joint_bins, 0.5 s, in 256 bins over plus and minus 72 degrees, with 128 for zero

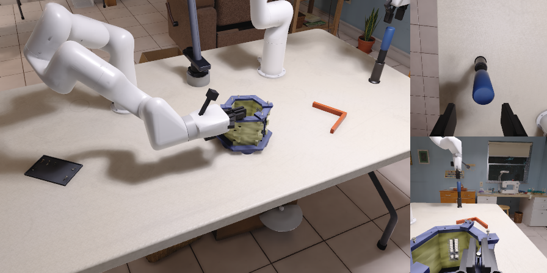R joints 119 -59 -114 132 61 48 -150, 480 -78 915, 1 100 5, 100 -2 2, 6. L joints -5 -11 -48 115 -8 72 -44, 305 697 1045, 0 0 -100, 10 -99 0, 56. Camera 1307 -566 1572, -72 33 -62, 42 91 0

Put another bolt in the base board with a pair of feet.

128 128 128 128 128 128 128 0 128 128 128 128 128 128 128 159
